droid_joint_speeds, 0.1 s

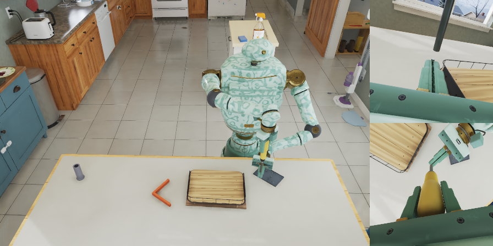R joints 109 1 -92 62 139 -115 54, 537 23 316, 0 0 -100, -71 71 0, 34. L joints 46 25 -89 98 -32 -74 -57, 528 26 116, 96 -26 -5, -26 -96 0, 2. Torso joints 320. Base. Camera 1642 -248 1305, -79 -8 -60, -7 100 -4

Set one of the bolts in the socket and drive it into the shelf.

[-0.05, 0.02, -0.01, 0.05, -0.07, 0.06, -0.01, 1.00, 0.00, 0.00, 0.00, 0.00, 0.00, 0.00, 0.00, 0.98, 0.000, 0.000, 0.000, 0.00]
